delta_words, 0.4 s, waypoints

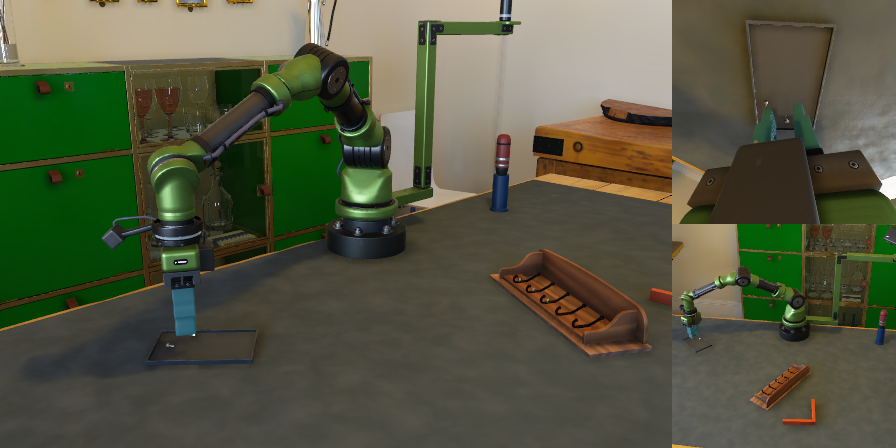R -219 400 848, 0 100 0, 25 0 -97, 26. Camera 443, 0 29 96, 100 0 0

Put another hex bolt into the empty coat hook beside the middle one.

R left 22 down 12 near 5 cw 1
